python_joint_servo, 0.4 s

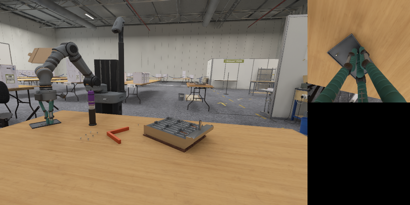R joints -11 26 31 111 -6 43 -7, 563 -44 779, 3 5 -100, 40 92 6, 10. Torso joints 631. Base. Camera 1300 749 1086, -96 -18 -19, -19 98 2
arm.servo_j([-0.200, 0.457, 0.549, 1.929, -0.106, 0.752, -0.116])
arm.gripper.move(0.010)
torso.move(0.631)
base.move(0.000, 0.000, 0.000)

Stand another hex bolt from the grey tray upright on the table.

arm.servo_j([-0.198, 0.452, 0.531, 1.923, -0.116, 0.779, -0.119])
arm.gripper.move(0.009)
